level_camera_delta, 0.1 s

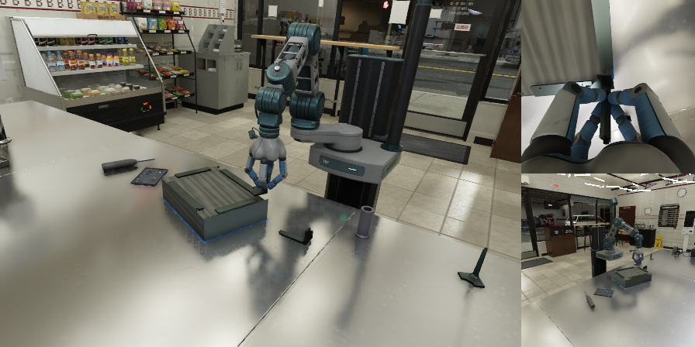R 40 466 949, 0 100 0, 97 0 -23, 14, tips 0 -18 154, 13 0 152, 0 14 154, -14 0 154. Base. Camera 1358, 2 41 91, 100 -5 0

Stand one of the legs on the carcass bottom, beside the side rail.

R509506508501491500486t500507496i492500496m498489494r510500495 B500500500
